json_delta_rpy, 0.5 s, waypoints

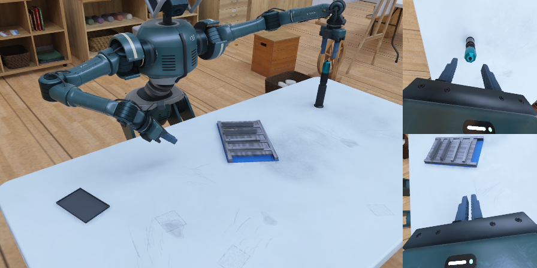R 423 -248 898, 13 74 -66, 99 -17 1, 8. L 392 658 1036, 0 0 -100, 99 -11 0, 56. Base. Camera 1356 -873 1575, -67 54 -50, 62 79 3

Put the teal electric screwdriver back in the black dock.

{"done": true}
